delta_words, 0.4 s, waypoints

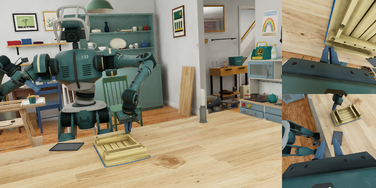R -545 144 1271, 70 71 9, 21 -9 -97, 26. L -99 391 1263, -14 91 39, -93 2 -37, 6. Base. Camera 447, -1 16 99, 100 8 0

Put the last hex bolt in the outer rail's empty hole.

R tipaway 0 L right 0 open 14 B500500500
